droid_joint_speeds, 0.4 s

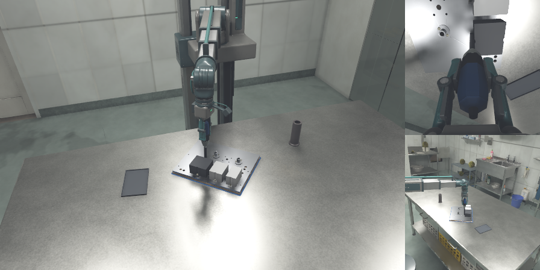R joints 19 88 128 128 -1 -85 -67, 736 -235 165, 4 -3 -100, 75 -66 5, 30. Torso joints 690. Base. Camera 1682 -464 831, -80 19 -57, 25 97 -4

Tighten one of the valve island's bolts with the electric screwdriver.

[0.00, 0.00, 0.000, 0.000, 0.00, 0.00, 0.00, 0.79, 0.000, 0.000, 0.000, 0.000]
